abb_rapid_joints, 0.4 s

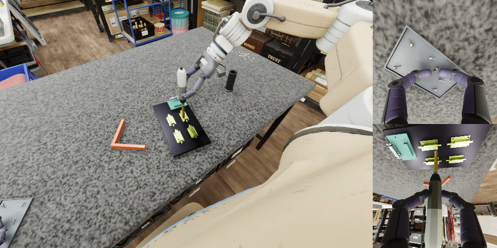R joints 98 69 -91 102 -59 25 -26, 435 -296 180, 23 61 -76, -93 38 2, 20, tips 0 -18 146, 0 18 145. L joints 92 42 -111 85 -69 2 140, 425 348 7, 1 0 -100, -99 -12 -1, 12, tips 0 15 130, 0 -14 131. Torso joints 441. Base. Head -37 52. Camera 87 -46 543, 49 -37 -79, -60 -80 0
T_ROB_R: MoveAbsJ [97.5,68.9,-90.9,101.7,-58.5,24.7,-26.1], vmax, fine, tool0;
T_ROB_R: g_MoveTo 19.8;
T_ROB_R: Set_thumb [0.0,-18.2,145.7];
T_ROB_R: Set_index [0.0,18.3,145.4];
T_ROB_L: MoveAbsJ [92.3,42.0,-111.0,85.4,-68.8,1.6,140.5], vmax, fine, tool0;
T_ROB_L: g_MoveTo 11.5;
T_ROB_L: Set_thumb [0.0,14.6,130.5];
T_ROB_L: Set_index [0.0,-13.6,130.6];
Set_torso [440.8];
Set_base [0.0,0.0,0.0];
Set_head [-37.0,52.0];

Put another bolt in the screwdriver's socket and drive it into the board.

T_ROB_R: MoveAbsJ [97.6,68.9,-90.9,101.6,-58.6,24.8,-26.1], vmax, fine, tool0;
T_ROB_R: g_MoveTo 5.1;
T_ROB_R: Set_thumb [0.0,15.9,126.5];
T_ROB_R: Set_index [0.0,-26.6,116.5];
T_ROB_L: MoveAbsJ [91.2,41.6,-111.2,84.5,-67.9,1.2,140.0], vmax, fine, tool0;
T_ROB_L: g_MoveTo 11.4;
T_ROB_L: Set_thumb [0.0,14.5,130.5];
T_ROB_L: Set_index [0.0,-12.8,130.8];
